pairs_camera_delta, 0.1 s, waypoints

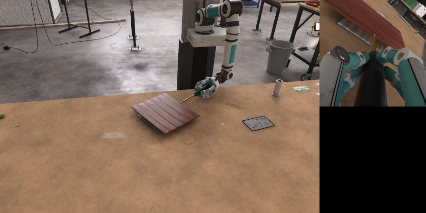R 247 -90 1571, -77 50 -39, -54 -19 82, 26, tips 0 -22 146, 21 -7 147, 12 17 146, -12 17 146, -20 -7 146. Base. Camera 864, 0 -83 -56

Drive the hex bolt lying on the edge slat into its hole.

position x=-6 y=+3 z=-5 grip=-15 thumb thumb_x=+1 thumb_y=+25 thumb_z=-15 index index_x=-34 index_y=+12 index_z=-26 middle middle_x=-16 middle_y=-31 middle_z=-26 ring ring_x=+18 ring_y=-24 ring_z=-21 little little_x=+31 little_y=+7 little_z=-21 | base forward=+0 left=-1 turn_left=+0.0
